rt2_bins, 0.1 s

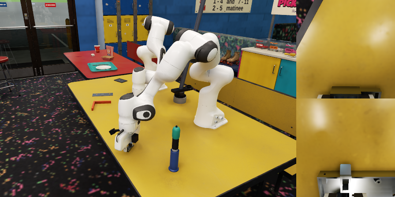R 380 40 38, 0 -1 -100, 100 0 0, 21. L 622 404 20, 1 1 -100, -81 -59 -1, 36. Camera 1015 1326 711, -45 -81 -39, -88 48 1

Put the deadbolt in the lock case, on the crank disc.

0 128 128 130 128 128 128 189 128 128 130 128 128 128 171
